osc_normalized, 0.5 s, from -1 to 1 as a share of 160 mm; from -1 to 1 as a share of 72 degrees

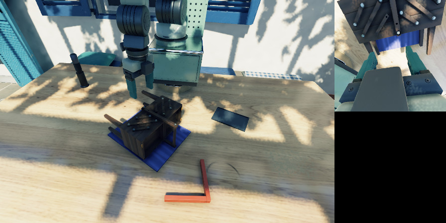R 348 -94 180, 0 0 -100, 85 -52 0, 71. Camera 816 61 502, -74 -9 -66, -14 99 1

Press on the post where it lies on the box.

[0.105, 0.179, -0.131, 0.002, 0.002, 0.030, -0.66]
